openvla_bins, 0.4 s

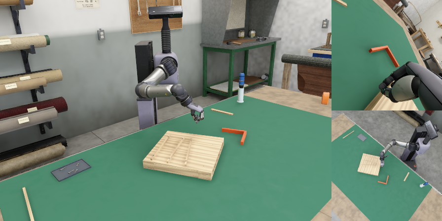R 165 57 1362, 5 93 37, 99 0 -14, 0, tips 7 39 102, 15 40 103, 5 37 62, -9 34 55. Base. Camera 654, -4 -93 -37

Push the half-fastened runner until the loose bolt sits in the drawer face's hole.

95 156 82 129 150 138 1 128 128 128 128 128 128 128 128 128 128 128 128 128 128 128
